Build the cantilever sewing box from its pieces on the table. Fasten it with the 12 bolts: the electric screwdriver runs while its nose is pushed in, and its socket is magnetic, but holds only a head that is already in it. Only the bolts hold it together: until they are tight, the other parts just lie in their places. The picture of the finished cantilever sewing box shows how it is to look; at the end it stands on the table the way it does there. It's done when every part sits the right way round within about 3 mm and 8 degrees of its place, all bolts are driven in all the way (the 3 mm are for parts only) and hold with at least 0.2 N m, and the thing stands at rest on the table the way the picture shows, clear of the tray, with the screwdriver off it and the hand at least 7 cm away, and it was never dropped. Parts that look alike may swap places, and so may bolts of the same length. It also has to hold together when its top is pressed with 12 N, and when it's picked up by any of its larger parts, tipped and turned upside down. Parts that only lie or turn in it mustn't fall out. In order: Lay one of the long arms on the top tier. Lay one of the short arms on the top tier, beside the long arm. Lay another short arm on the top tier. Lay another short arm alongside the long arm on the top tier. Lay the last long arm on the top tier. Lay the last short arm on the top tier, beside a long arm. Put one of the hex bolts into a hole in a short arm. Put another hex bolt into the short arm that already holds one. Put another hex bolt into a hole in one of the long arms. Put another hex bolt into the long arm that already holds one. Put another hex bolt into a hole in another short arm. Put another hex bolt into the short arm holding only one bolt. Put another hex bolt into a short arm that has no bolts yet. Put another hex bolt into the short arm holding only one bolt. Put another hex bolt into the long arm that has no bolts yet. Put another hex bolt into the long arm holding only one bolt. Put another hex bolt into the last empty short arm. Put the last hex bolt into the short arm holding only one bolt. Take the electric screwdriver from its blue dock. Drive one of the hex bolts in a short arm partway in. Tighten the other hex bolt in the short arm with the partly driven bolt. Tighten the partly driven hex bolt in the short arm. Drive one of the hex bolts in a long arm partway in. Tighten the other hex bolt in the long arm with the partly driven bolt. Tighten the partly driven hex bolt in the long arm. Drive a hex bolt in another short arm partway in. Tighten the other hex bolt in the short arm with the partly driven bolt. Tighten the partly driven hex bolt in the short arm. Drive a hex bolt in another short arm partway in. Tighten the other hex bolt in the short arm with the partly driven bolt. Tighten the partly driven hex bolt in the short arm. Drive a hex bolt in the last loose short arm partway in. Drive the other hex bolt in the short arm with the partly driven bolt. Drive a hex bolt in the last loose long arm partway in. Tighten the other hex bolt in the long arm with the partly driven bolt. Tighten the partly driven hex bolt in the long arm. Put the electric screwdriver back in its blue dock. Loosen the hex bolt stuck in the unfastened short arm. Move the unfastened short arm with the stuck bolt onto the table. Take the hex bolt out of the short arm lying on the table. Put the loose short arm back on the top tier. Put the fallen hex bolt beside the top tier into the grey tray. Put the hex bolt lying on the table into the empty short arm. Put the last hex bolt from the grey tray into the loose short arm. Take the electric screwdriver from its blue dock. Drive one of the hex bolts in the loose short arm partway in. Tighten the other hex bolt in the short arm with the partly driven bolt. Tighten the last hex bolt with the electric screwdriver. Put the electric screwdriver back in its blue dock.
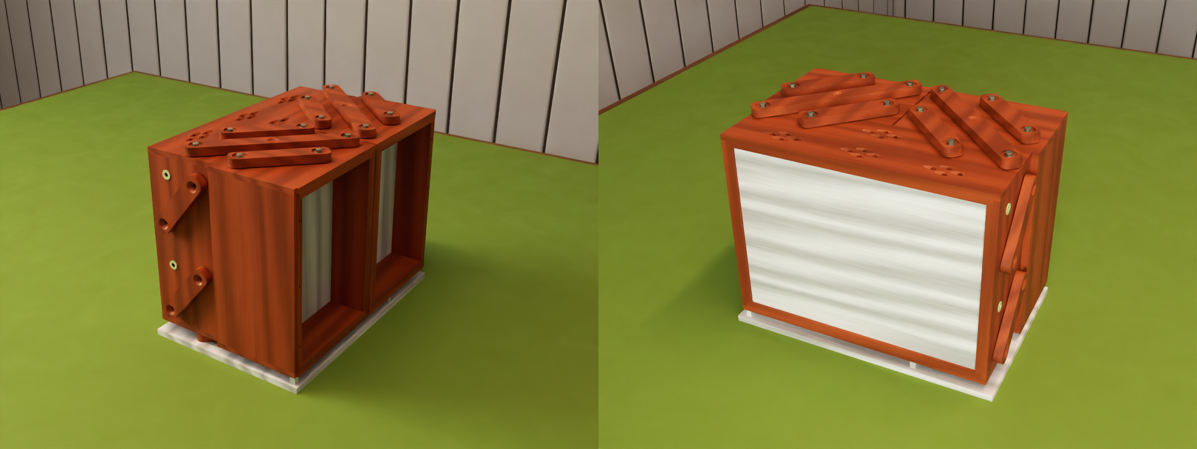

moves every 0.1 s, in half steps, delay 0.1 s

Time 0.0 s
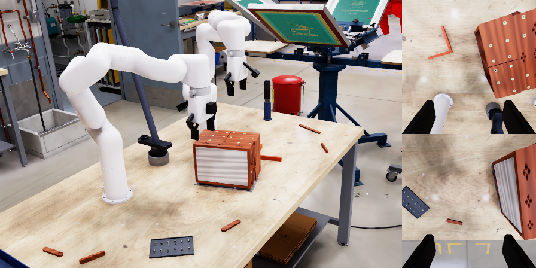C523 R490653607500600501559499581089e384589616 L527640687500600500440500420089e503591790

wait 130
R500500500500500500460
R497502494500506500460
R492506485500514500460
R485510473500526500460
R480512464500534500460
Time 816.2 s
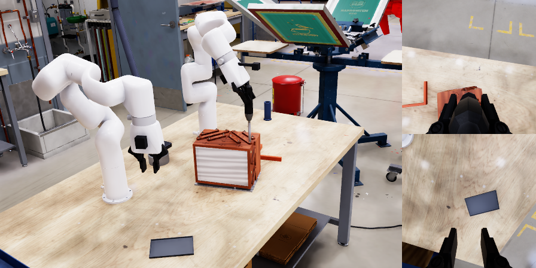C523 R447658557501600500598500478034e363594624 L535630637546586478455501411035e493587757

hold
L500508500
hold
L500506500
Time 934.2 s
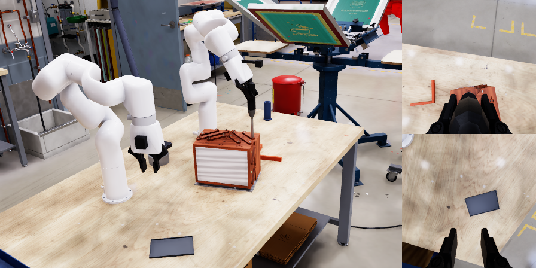C523 R447658557501600500598500478034e363594624 L539631649545586477455500411035e489587768

hold
hold
hold
hold
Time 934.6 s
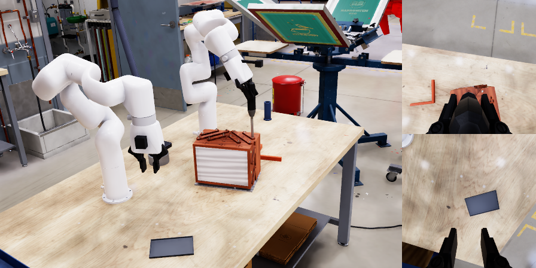C523 R447658557501600500598500478034e363594624 L539631649545586477455500411035e489587768

hold
hold
hold
hold
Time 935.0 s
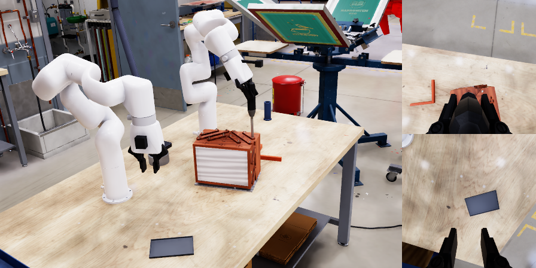C523 R447658557501600500598500478034e363594624 L539631649545586477455500411035e489587768

L500502500
hold
hold
hold
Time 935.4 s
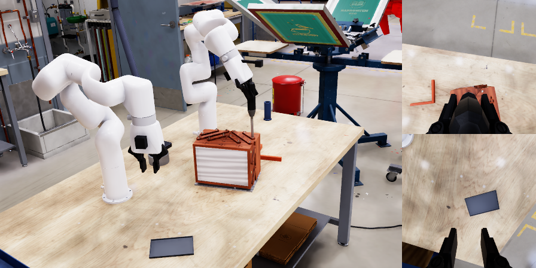C523 R447658557501600500598500478034e363594624 L539631649545586477455500411035e489587768

hold
hold
hold
hold
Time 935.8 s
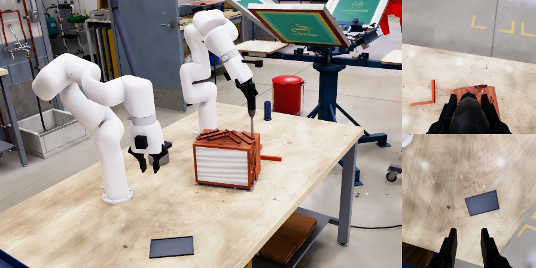C523 R447658557501600500598500478034e363594624 L539631649545586477455500411035e489587768

hold
hold
hold
hold
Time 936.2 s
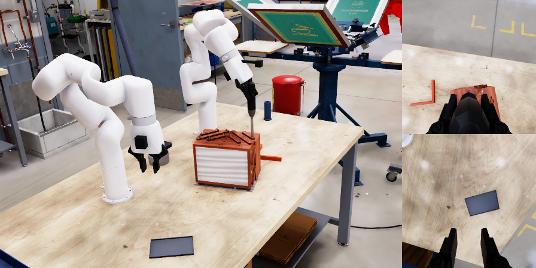C523 R447658557501600500598500478034e363594624 L539631649545586477455500411035e489587768

hold
L500500500
hold
hold
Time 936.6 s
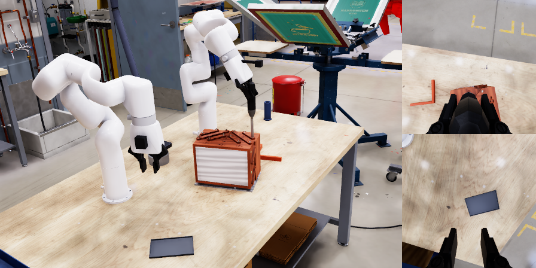C523 R447658557501600500598500478034e363594624 L539631649545586477455500411035e489587768

hold
hold
hold
hold
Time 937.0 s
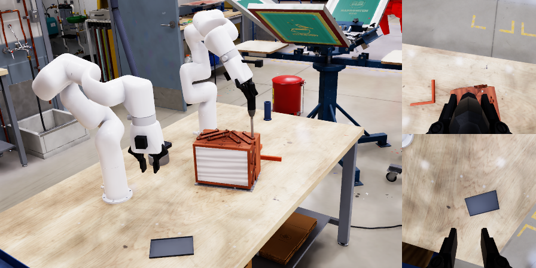C523 R447658557501600500598500478034e363594624 L539631649545586477455500411035e489587768

hold
hold
hold
hold
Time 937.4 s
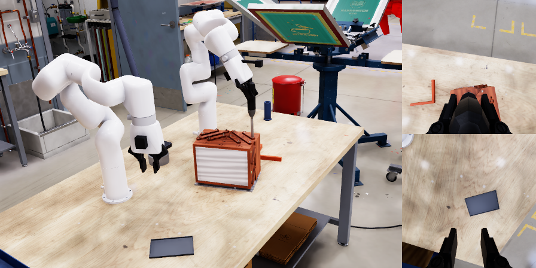C523 R447658557501600500598500478034e363594624 L539631649545586477455500411035e489587768

hold
hold
hold
hold
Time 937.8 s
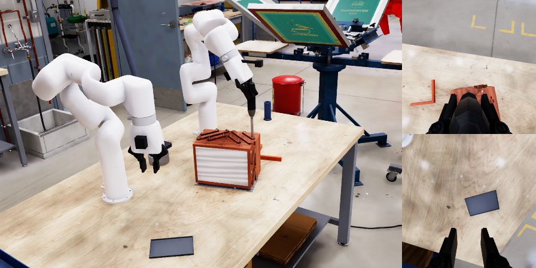C523 R447658557501600500598500478034e363594624 L539631649545586477455500411035e489587768

hold
hold
hold
hold
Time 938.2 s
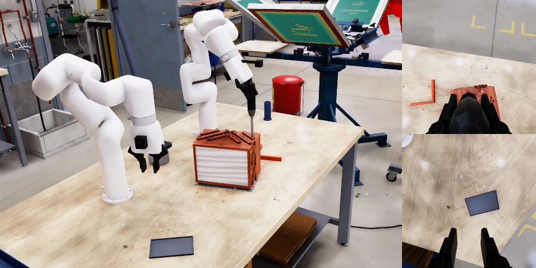C523 R447658557501600500598500478034e363594624 L539631649545586477455500411035e489587768

hold
hold
hold
hold
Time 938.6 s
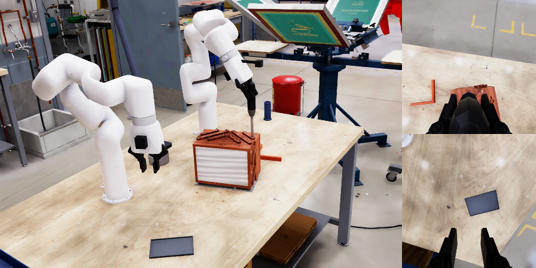C523 R447658557501600500598500478034e363594624 L539631649545586477455500411035e489587768

hold
hold
hold
hold
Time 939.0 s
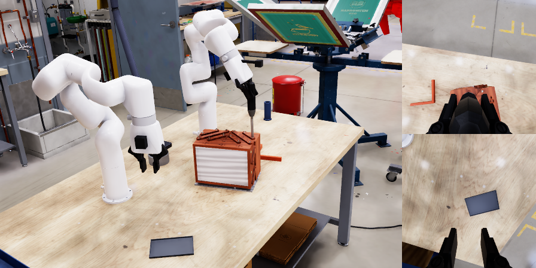C523 R447658557501600500598500478034e363594624 L539631649545586477455500411035e489587768

hold
hold
hold
hold
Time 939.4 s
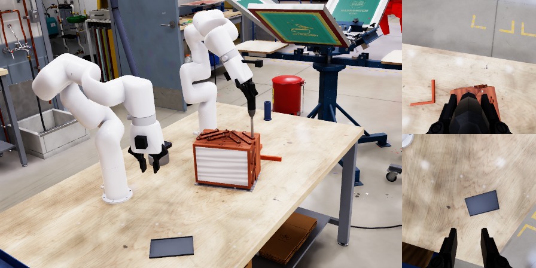C523 R447658557501600500598500478034e363594624 L539631649545586477455500411035e489587768

hold
hold
hold
hold
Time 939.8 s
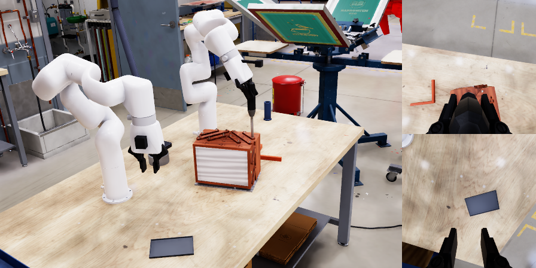C523 R447658557501600500598500478034e363594624 L539631649545586477455500411035e489587768

hold
hold
hold
hold
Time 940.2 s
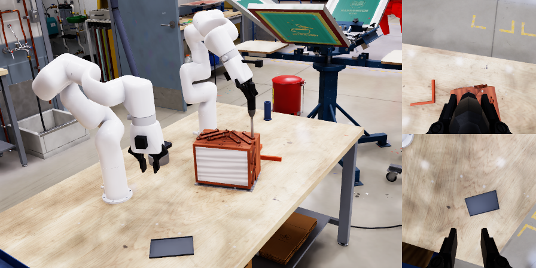C523 R447658557501600500598500478034e363594624 L539631649545586477455500411035e489587767

hold
hold
hold
hold
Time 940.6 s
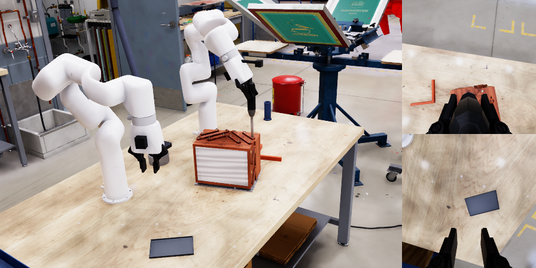C523 R447658557501600500598500478034e363594624 L539631649545586477455500411035e489587767

hold
hold
hold
hold
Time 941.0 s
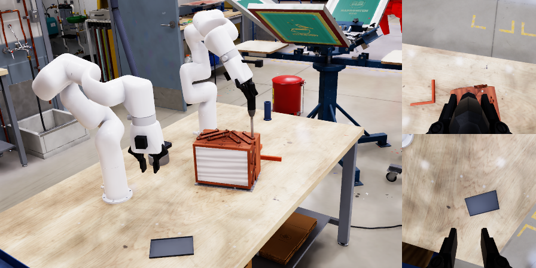C523 R447658557501600500598500478034e363594624 L539631649545586477455500411035e489587767

hold
hold
hold
hold
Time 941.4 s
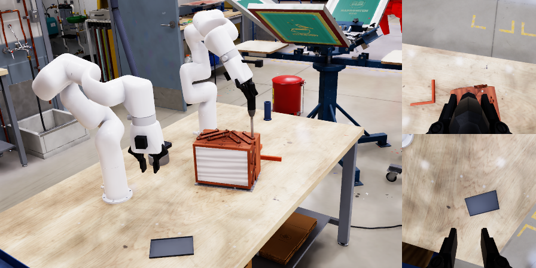C523 R447658557501600500598500478034e363594624 L539631649545586477455500411035e489587767

hold
hold
L500500502
hold
